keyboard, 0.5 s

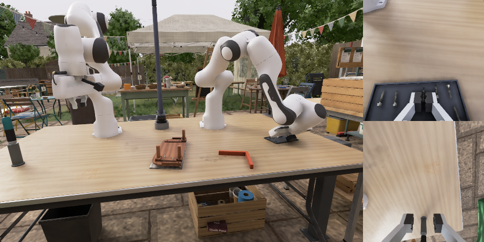R -401 110 731, 0 100 0, -14 0 -99, 30. L 550 361 1019, -19 64 74, 97 0 25, 6. Camera 380, -1 25 97, 100 3 0

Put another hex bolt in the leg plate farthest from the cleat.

L> a5 r23 s7 x6
